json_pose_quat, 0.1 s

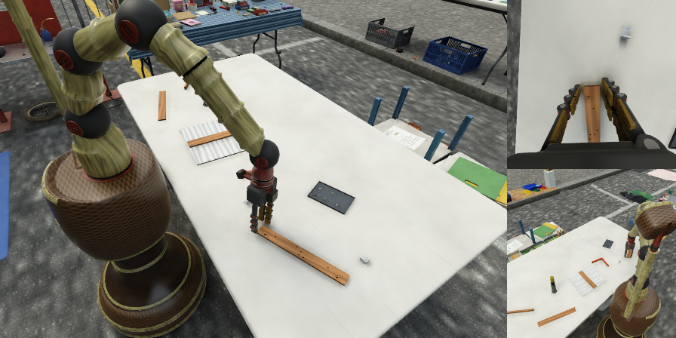R 391 -439 38, -6 -3 -100, 92 39 -7, 45. Base. Camera 72 -932 814, 38 63 -68, 85 -52 -1
{"arm": {"position": [0.391, -0.439, 0.038], "rotation": [0.017, -0.553, -0.832, 0.029], "gripper": 0.045}, "base": [0.000, 0.000, 0.000]}

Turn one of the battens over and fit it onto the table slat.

{"arm": {"position": [0.390, -0.439, 0.032], "gripper": 0.058}}
